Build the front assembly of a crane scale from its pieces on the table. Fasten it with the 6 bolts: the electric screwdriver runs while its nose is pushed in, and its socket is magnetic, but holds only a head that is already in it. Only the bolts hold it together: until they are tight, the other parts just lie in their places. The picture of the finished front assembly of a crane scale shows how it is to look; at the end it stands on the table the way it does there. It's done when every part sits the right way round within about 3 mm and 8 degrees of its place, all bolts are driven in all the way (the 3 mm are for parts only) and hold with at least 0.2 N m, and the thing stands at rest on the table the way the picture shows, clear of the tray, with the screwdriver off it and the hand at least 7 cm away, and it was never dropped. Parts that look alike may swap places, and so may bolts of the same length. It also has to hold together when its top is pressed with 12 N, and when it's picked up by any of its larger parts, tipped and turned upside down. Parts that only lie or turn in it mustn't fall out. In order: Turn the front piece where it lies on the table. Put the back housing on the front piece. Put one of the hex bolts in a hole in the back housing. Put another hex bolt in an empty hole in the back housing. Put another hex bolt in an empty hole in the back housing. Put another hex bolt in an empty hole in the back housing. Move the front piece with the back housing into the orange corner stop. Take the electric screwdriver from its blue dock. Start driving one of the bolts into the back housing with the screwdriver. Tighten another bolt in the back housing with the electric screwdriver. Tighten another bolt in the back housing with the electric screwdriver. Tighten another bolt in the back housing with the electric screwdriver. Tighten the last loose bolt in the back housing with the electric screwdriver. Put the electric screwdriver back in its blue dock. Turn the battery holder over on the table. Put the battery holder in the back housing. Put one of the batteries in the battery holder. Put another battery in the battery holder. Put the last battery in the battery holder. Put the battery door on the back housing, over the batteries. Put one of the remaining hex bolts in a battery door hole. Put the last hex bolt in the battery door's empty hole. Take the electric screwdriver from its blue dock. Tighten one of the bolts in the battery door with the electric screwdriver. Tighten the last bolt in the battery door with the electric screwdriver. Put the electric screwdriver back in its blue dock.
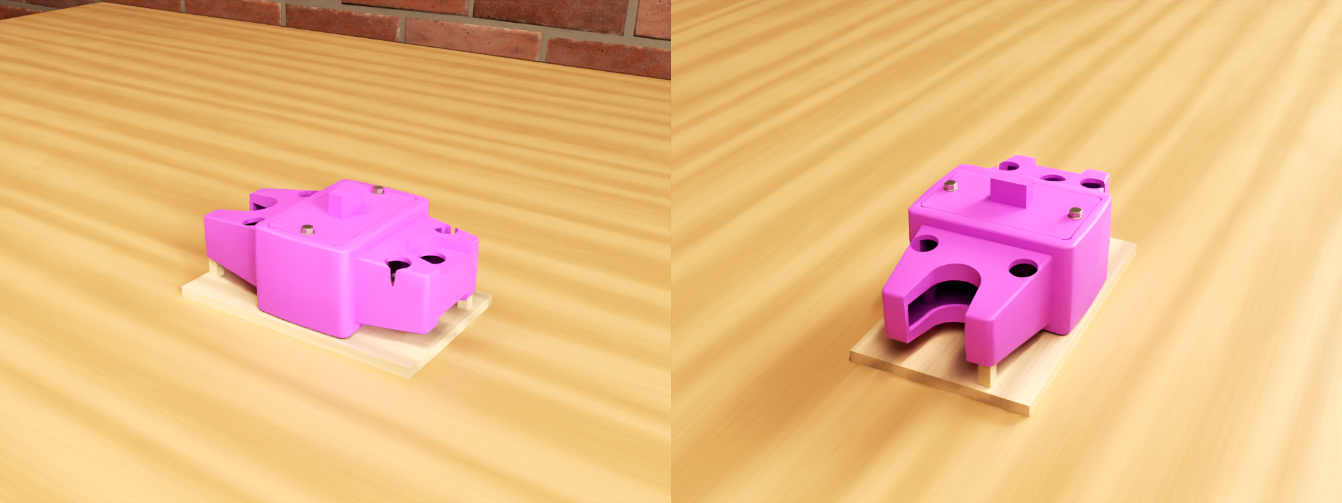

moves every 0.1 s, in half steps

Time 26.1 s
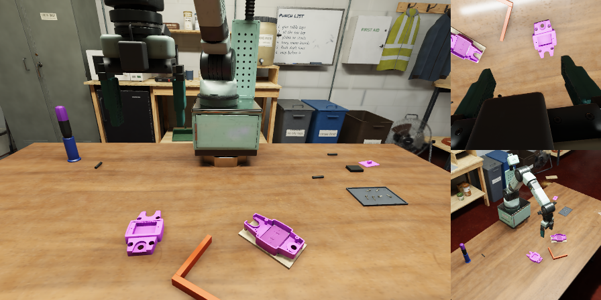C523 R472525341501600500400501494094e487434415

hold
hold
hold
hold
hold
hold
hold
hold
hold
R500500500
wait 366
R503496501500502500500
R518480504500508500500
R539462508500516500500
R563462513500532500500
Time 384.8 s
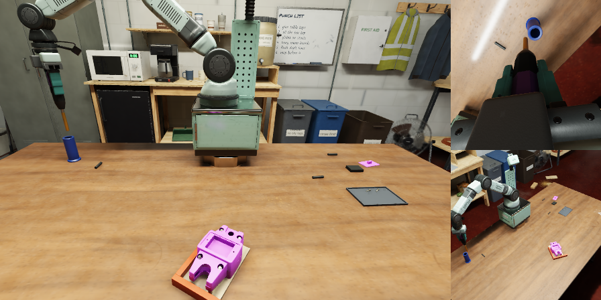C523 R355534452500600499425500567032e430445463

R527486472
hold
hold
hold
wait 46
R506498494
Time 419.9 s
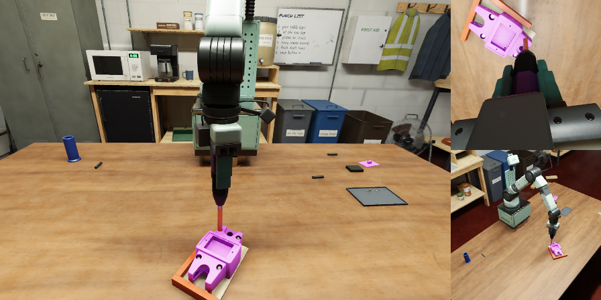C523 R503558350501600500471500596032e506441407

hold
R501506502
hold
R501508502
hold
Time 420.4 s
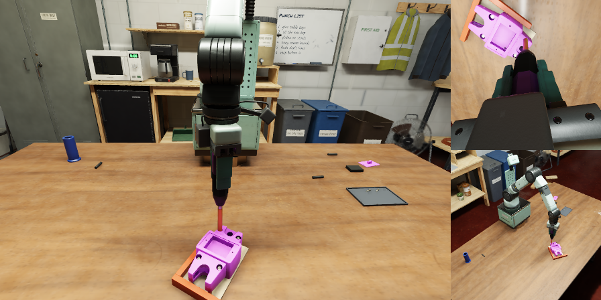C523 R503559350500600500471500596032e506441407

hold
hold
hold
R501508502
hold
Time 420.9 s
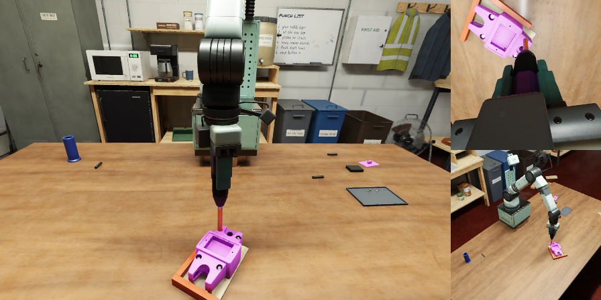C523 R503559350500600500471500596032e506441407

hold
hold
hold
R501508502
hold
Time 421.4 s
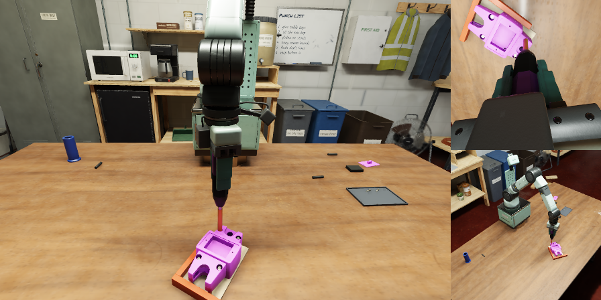C523 R503559350500600500471500596032e506441406

hold
hold
R501508502
hold
hold
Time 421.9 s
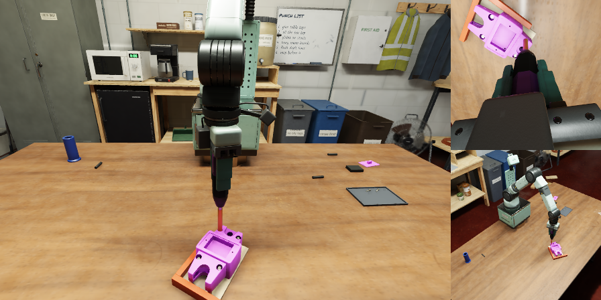C523 R503559350500600500471500596032e506441406

hold
R501508502
hold
hold
hold
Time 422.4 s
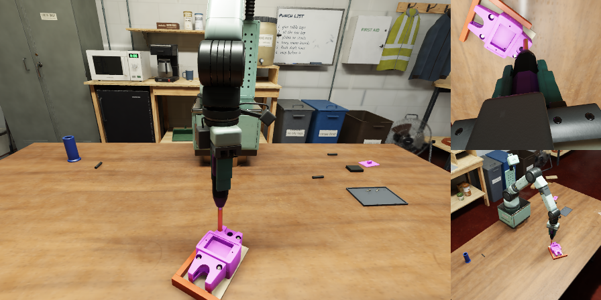C523 R503559350500600500471500596032e506441406

hold
hold
hold
Re537510496
hold
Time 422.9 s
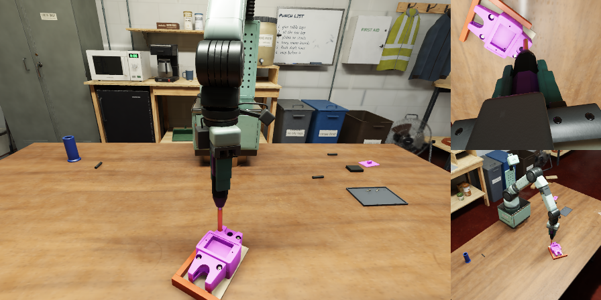C523 R503559350501600500471500596032e508442406

hold
hold
hold
hold
hold
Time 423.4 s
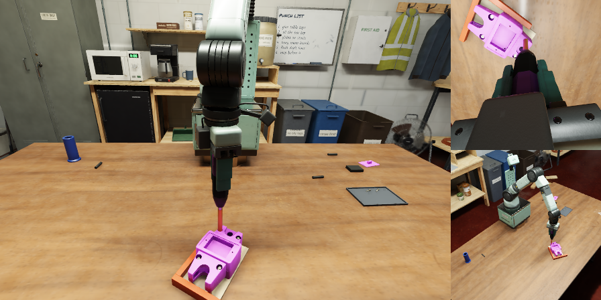C523 R503559350500600500471500596032e510442406

hold
hold
hold
hold
R499504504497500499500
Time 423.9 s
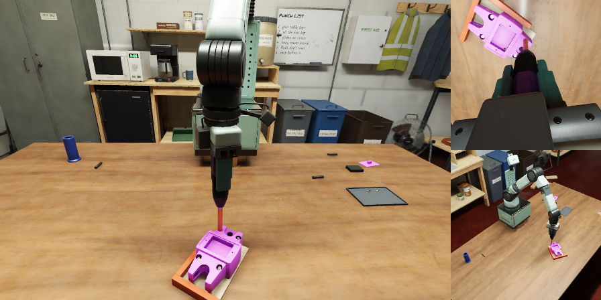C523 R503559350500600500471500596032e510442406

R501500510496500499500
R504498511494500500500
R504496513492500501500
R509492514
R515488512497500499500
